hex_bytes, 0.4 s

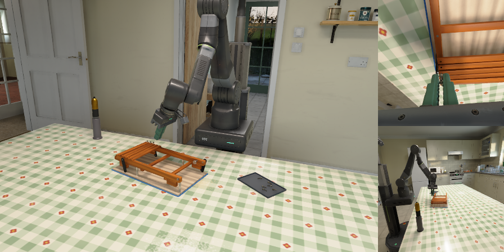R -118 393 1056, -33 91 24, -54 3 -84, 6. Base. Camera 504, 1 31 95, 100 -3 0

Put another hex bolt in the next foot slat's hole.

83C80F8B080380F831FFE800800800
